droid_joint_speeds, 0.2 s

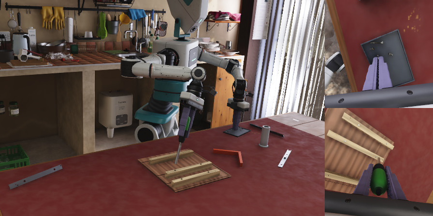R joints 84 104 -84 114 -112 98 26, 271 -623 178, -8 -41 -91, -30 -86 42, 30. L joints 74 16 -94 91 -105 82 130, 423 20 15, 0 0 -100, 80 -60 0, 2. Torso joints 342. Base. Camera 589 -1949 702, -29 91 -29, 95 31 5

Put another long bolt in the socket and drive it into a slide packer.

[-0.01, -0.05, 0.00, -0.02, 0.00, 0.01, 0.03, 1.00, 0.02, 0.00, 0.02, 0.01, 0.02, 0.02, 0.00, 0.97, 0.000, 0.000, 0.000, 0.00]
